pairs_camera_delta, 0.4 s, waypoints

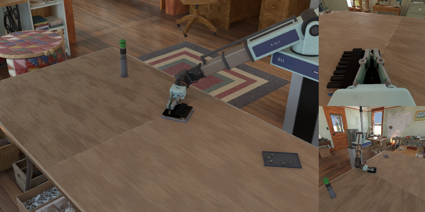R 56 -2 1977, -36 65 -67, -93 -20 31, 8. Base. Camera 1040, -1 -86 -50

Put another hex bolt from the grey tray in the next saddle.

position x=+0 y=+3 z=+2 rotation rx=+0.1 ry=+0.1 rz=-0.2 grip=-1
